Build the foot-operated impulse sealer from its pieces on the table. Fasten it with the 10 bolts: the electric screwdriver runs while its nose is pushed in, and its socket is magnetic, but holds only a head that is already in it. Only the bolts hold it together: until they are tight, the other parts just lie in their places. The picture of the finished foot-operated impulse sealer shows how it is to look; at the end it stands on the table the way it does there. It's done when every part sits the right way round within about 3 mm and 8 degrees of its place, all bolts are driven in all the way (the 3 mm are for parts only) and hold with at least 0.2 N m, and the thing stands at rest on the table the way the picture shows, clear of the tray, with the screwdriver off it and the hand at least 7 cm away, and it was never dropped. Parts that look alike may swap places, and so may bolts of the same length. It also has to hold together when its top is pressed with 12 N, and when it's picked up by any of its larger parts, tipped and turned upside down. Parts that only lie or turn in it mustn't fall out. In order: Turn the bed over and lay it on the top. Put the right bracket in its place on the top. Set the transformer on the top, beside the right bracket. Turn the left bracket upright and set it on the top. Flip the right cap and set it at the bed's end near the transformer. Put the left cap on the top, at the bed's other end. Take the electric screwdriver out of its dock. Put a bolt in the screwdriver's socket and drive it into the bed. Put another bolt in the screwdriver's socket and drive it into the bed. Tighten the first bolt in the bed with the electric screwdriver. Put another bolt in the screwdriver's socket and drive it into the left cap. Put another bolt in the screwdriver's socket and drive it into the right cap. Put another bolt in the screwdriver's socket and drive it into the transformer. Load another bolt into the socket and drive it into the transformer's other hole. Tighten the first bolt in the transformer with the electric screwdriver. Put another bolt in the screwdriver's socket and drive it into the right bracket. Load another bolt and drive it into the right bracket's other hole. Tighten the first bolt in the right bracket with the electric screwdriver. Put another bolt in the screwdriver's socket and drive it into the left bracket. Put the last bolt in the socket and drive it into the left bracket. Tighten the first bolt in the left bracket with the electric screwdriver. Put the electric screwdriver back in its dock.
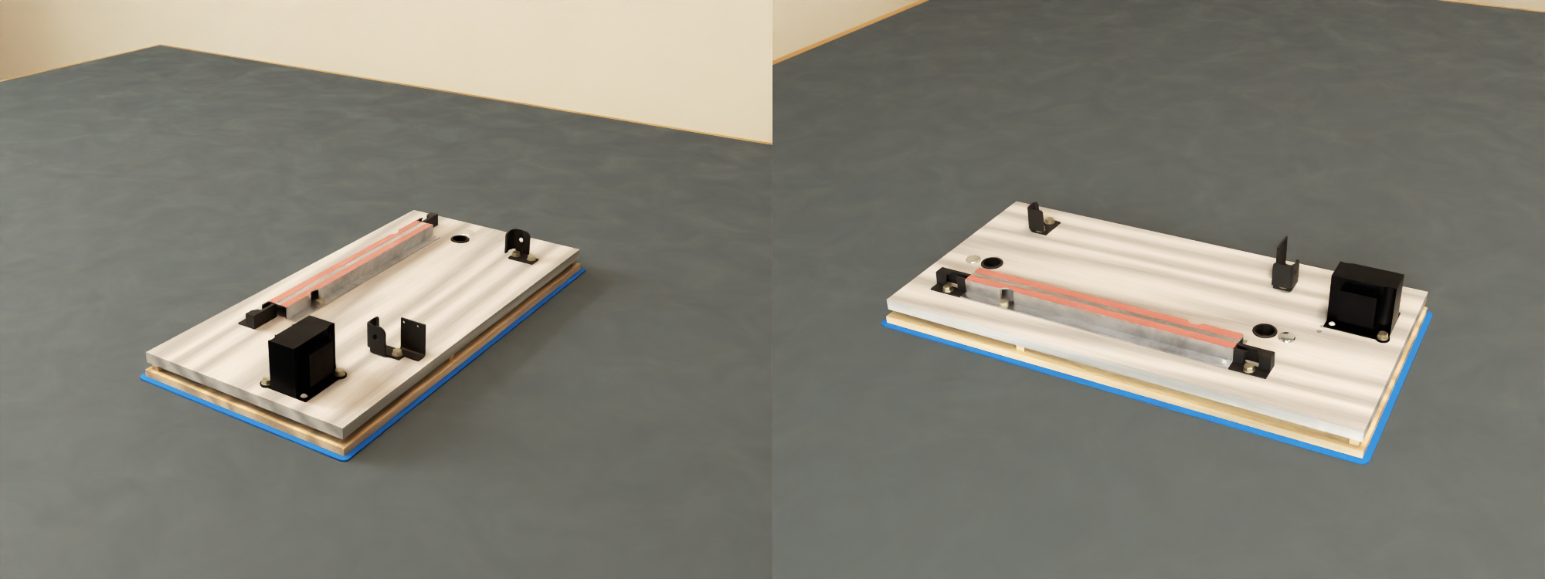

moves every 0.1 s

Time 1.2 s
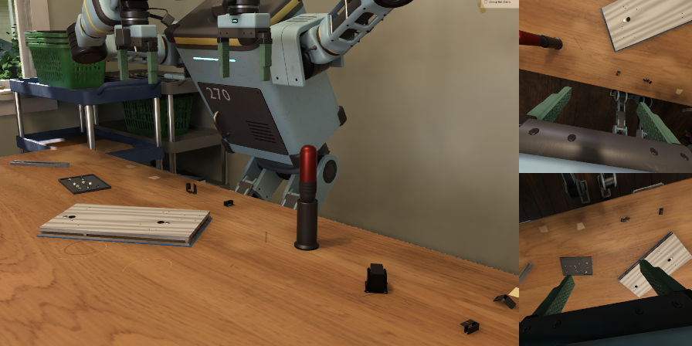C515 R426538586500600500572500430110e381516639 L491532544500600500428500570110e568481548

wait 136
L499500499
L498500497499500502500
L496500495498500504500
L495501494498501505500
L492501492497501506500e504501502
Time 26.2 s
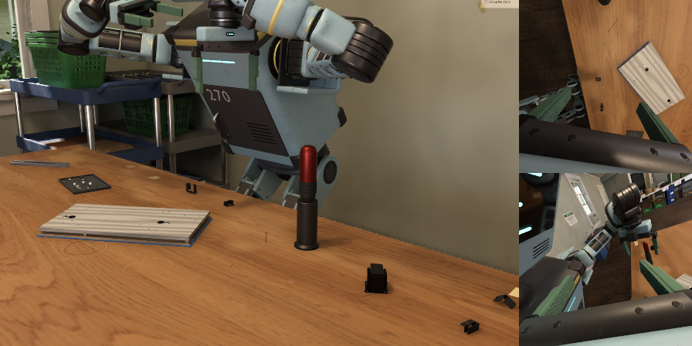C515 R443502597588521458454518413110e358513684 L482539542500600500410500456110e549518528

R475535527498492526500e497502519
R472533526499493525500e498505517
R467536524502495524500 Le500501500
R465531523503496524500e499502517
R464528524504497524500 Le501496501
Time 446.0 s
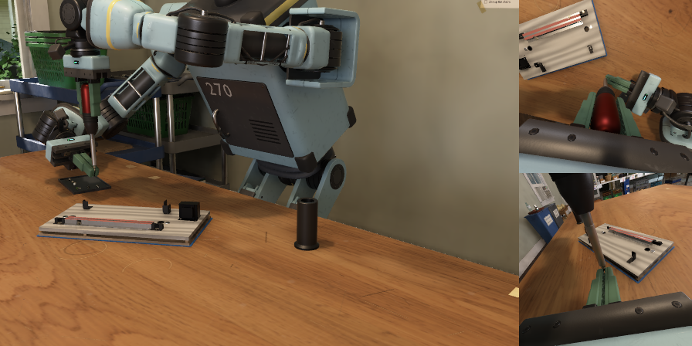C515 R403587561567536435430500428002e381574672 L403554560500600500423500563033e471511525

L500500500
L500500500
hold
L500500500
L500500500
L500501500
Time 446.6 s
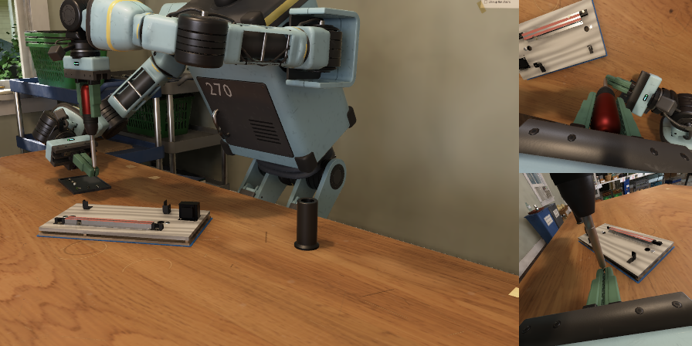C515 R403587561567536435430500428002e381574672 L403554560500600500423500563033e471512525

hold
L500500500
L500499500
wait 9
L500500500
hold
hold
L501500500
L501500501
hold
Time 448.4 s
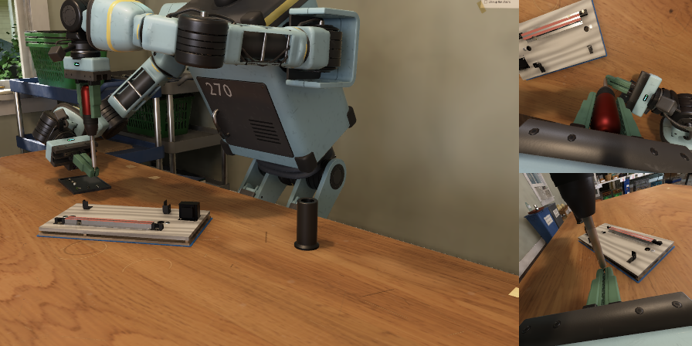C515 R403588561567536435430500428002e381574672 L403555560499600500423500563033e471512525

L500499501
L499499501
L499500500
hold
L500500499501498500500
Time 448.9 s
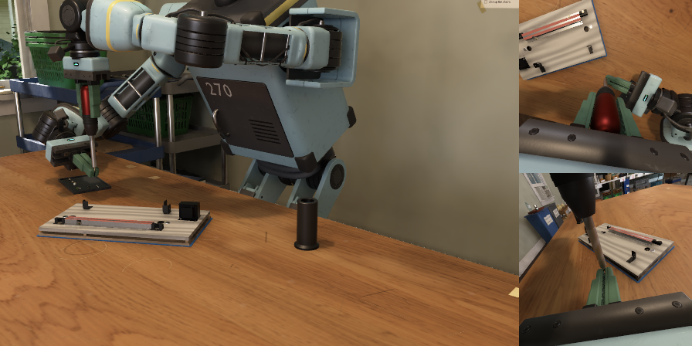C515 R403588561567536435430500428002e381574672 L403555560500600500423500563033e470512525

L500500500500490500500
L501500500500484500500
L501500501500482500500
L500500500500481500500
L500500500500481500500
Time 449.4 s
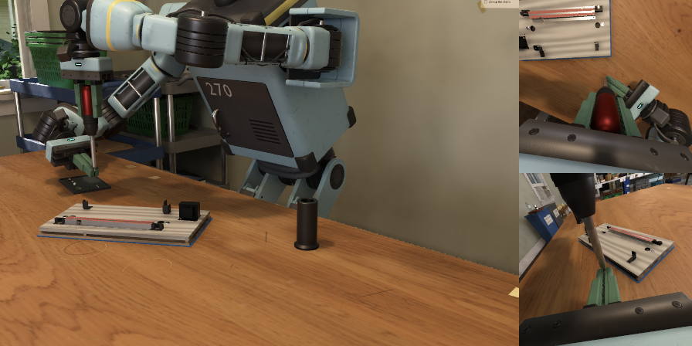C515 R403588561567536435430500428001e381574671 L403555560500600500408500540033e471512525

L500500500500481500500
L500500500500481500500
L500500500500481500500
L500500500500481500500
L500500501500482501500
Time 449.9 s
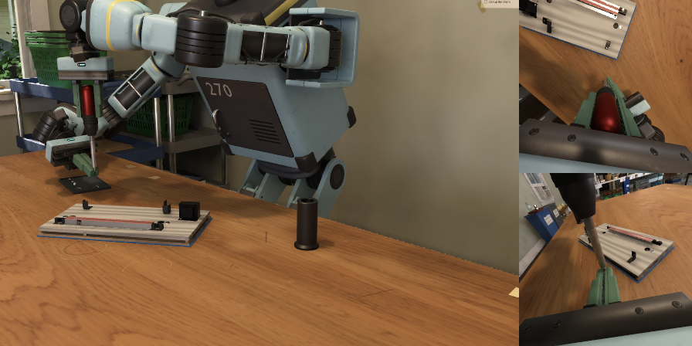C515 R403588561567536435430500428001e381574671 L403555560500600500400500505033e471512525

L500499500500482501500
L500499500500481500500
L500499500500481500500
L500499500500481500500
L500499500500481500500
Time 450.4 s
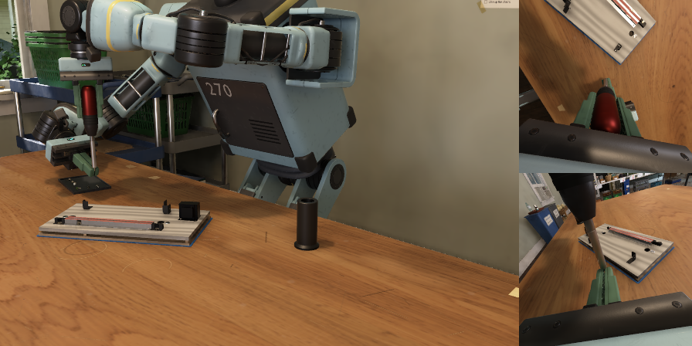C515 R403587560567536435430500428002e381574671 L403555560500600500405500470033e471512525

L500499500500481500500
L500499500500482500500
L500498500500482500500
L500498500500481500500
L500499500500484500500
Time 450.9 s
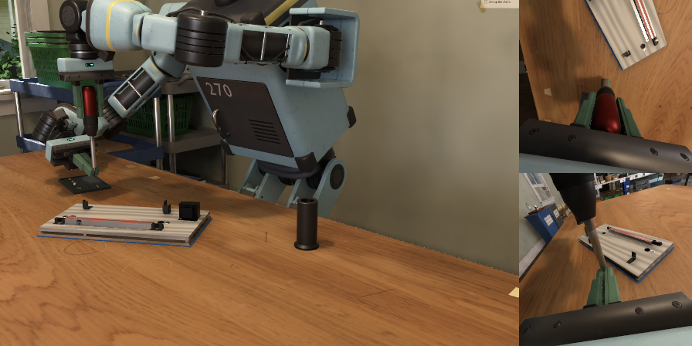C515 R403587561567536435430500428001e381574672 L403555560500600500421500438033e471511525

L500499500500491500500
hold
hold
hold
hold
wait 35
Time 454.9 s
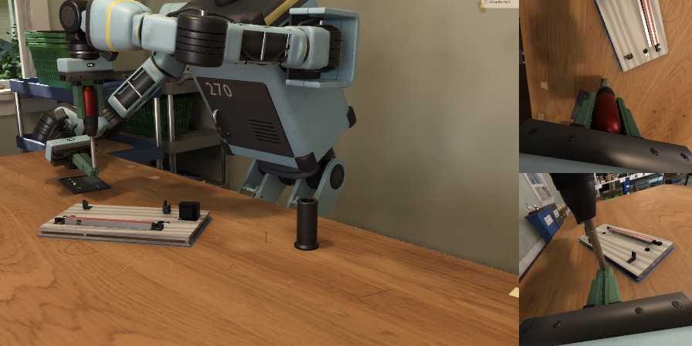C515 R403587561567536435430500428002e381574672 L403555560500600500426500432033e471512525

R500500500500500500514
R500500500500500500508
hold
hold
R499500501
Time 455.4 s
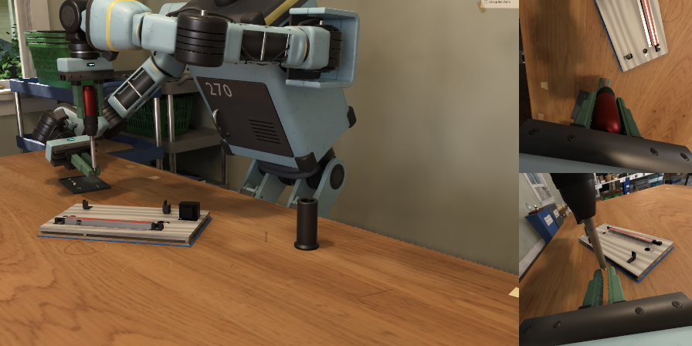C515 R403587561567536435430500428010e381574672 L403555560500600500426500432033e471511525

R494498507500500501500
R487497514501499503500
R483501520502497510500
R482506524503494519500 L501499500
R482509526504492524500 L504494495500502500500
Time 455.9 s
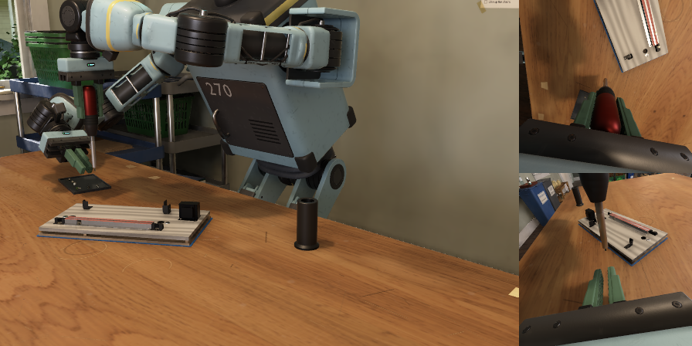C515 R395589570562551440436489424010e378569677 L403555560500600500426500433033e471511525

R483509526505490525500 L510490488500504500500
R482509526506489525500 L519495477500508501500
R481509526507488524500 L527503466500513500500
R480508526507487523500 L530508461500515500500
R480507525508487523500 L530509461500515500500
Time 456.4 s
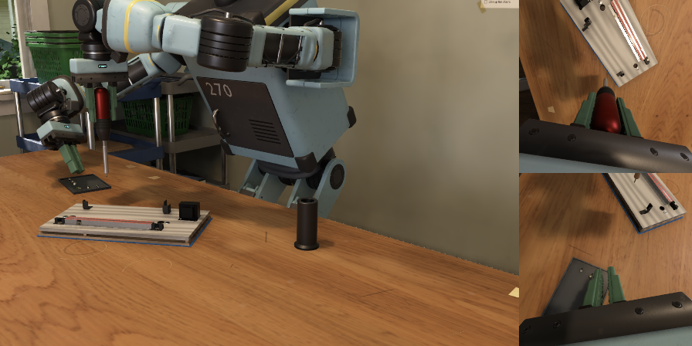C515 R384593584543581460463475411010e372558682 L416555544499600500414499449033e483513513

R480508526509486522500 L531508461500515499500
R481508526510485521500 L531507460500515499500
R481508526511484520500 L531507460500514500500
R481508526511484519500 L532507460500514500500
R481507526512484518500 L532507460500515499500
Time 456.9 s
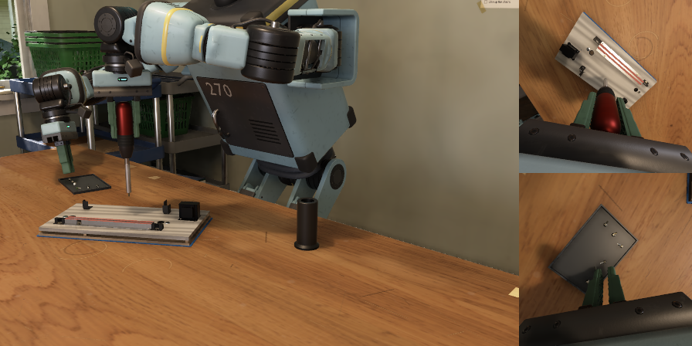C515 R374598598516598485499485401010e368552683 L433560523499600500403499475033e504517501

R483505524512485516500 L533507460500515499500
R486504519510488512500 L532507460500514500500
R490502513507492509500 L530508463500513500500
R495501507504496505500 L522510474500510500500
L512511486500506500500
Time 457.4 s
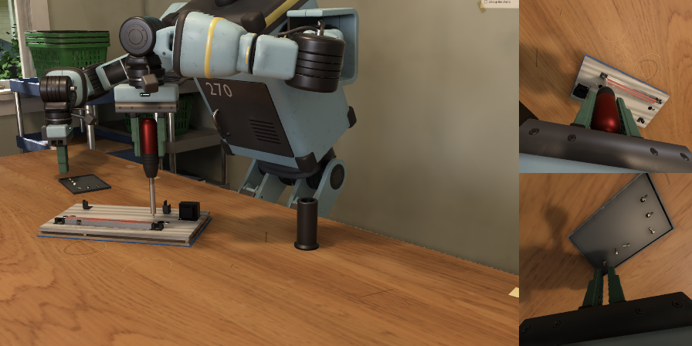C515 R368599606500600500517500401010e367549683 L448565505499600500400499497033e523520496

L504507494
hold
L500499500
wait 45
R501500500 L500500500
R503502500500504500500 L500504500
